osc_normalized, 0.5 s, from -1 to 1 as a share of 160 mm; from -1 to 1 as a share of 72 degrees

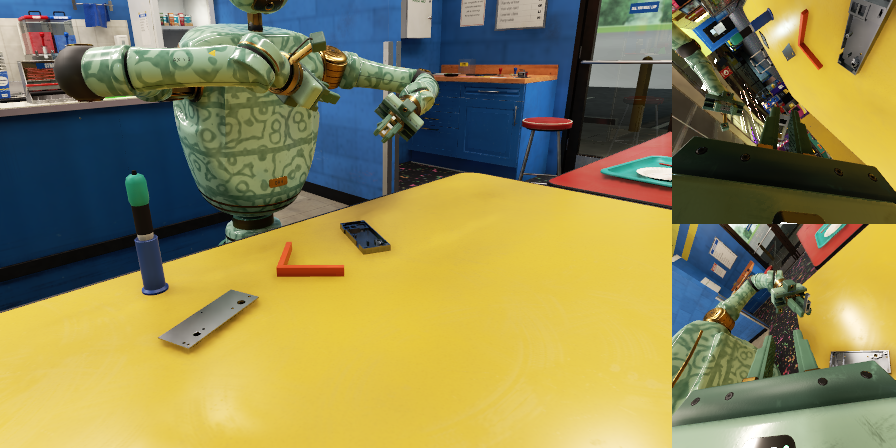R 466 -69 335, -25 92 -29, 84 5 -54, 27. L 449 106 228, 29 -91 -28, 63 41 -66, 14. Base. Camera 1205 -682 411, -72 61 -35, 65 76 -3

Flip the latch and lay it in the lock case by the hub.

[0.005, 0.159, -0.058, -0.065, 0.083, 0.011, 0.52, -0.068, -0.511, 0.284, -0.345, -0.119, -0.005, 0.87, 0.000, 0.000, 0.000]
